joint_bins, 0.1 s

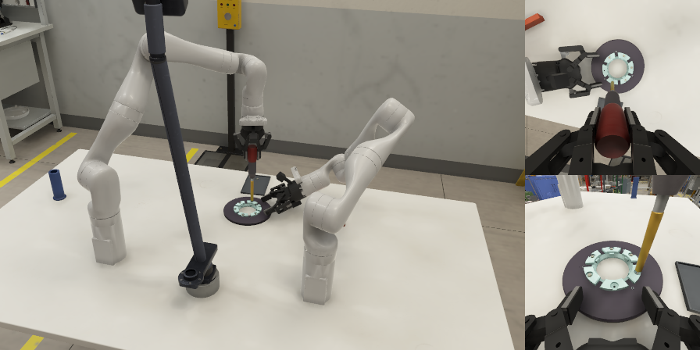R joints -23 71 -33 97 -33 51 142, 440 -89 27, -31 83 -46, 94 35 0, 81. L joints 29 37 -24 74 15 72 110, 460 -28 221, 0 0 -100, -30 96 0, 34. Camera -1001 -411 991, 85 20 -49, 24 -97 2

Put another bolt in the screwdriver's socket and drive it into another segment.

128 128 128 128 128 128 128 239 128 128 128 128 128 128 128 72
